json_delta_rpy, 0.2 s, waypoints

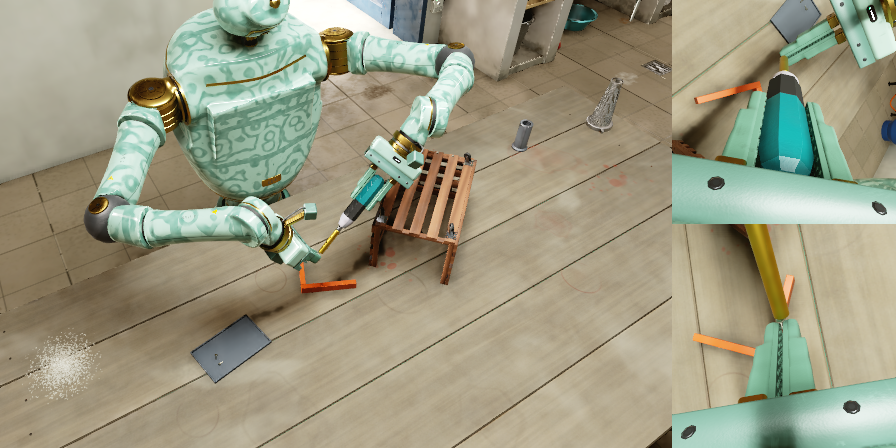R 540 -89 169, 0 59 -81, 100 0 0, 2. L 542 34 276, 0 -71 -70, -71 -50 50, 29. Base. Camera 1195 -448 1038, -59 37 -72, 53 85 1

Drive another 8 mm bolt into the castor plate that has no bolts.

{"right": {"position": {"x": -0.3, "y": -0.1, "z": 0.1}, "rotation": {"roll": 0.1, "pitch": 0.0, "yaw": 0.0}, "grip": 0.00}, "left": {"position": {"x": 0.5, "y": -2.2, "z": -0.7}, "rotation": {"roll": -0.2, "pitch": -0.1, "yaw": 0.0}, "grip": 0.00}, "base": {"forward": 0.0, "left": -0.1, "turn_left": 0.0}}
